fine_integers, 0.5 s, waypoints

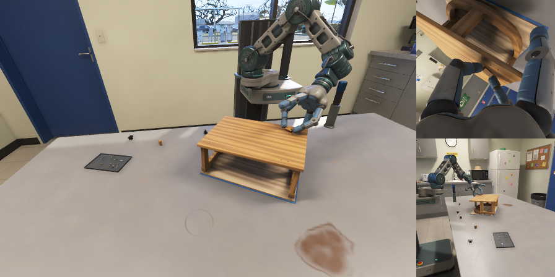R 595 -106 152, 36 -68 -64, 88 47 0, 25, tips 0 -21 158, 112 0 148, 0 22 158, -112 0 148. Base. Camera 1139 -432 448, -86 7 -51, 10 99 -4
59494,-10560,15154,11952,19931,-5636,2494,0,-2148,15774,11182,0,14782,0,2245,15777,-11184,0,14796,0,0,0

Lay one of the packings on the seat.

59483,-10571,15166,11957,19927,-5629,3829,0,-2852,15788,12289,0,13922,0,2881,15800,-12297,0,13927,-1,0,0
